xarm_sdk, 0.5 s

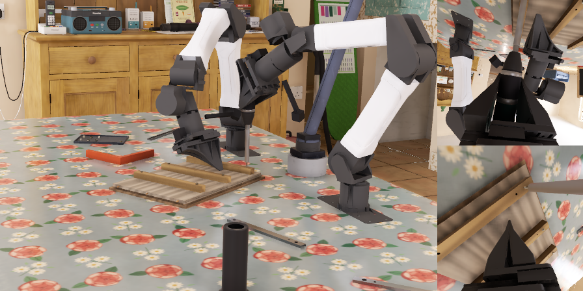R 236 -21 31, -18 42 -89, -17 88 45, 0. L 179 7 186, 29 -78 -55, 93 36 -2, 34. Camera 938 1542 473, -40 -89 -22, -92 40 2
right.set_servo_cartesian([236.3, -21.2, 31.3, 153.3, -4.7, -166.6])
right.set_gripper_position(0)
left.set_servo_cartesian([179.2, 6.8, 186.5, -178.3, 56.3, 112.7])
left.set_gripper_position(389)

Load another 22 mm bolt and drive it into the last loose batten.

right.set_servo_cartesian([236.8, -21.7, 29.6, 153.6, -4.5, -166.6])
left.set_servo_cartesian([179.0, 7.1, 180.4, -178.3, 56.5, 112.7])
left.set_gripper_position(276)
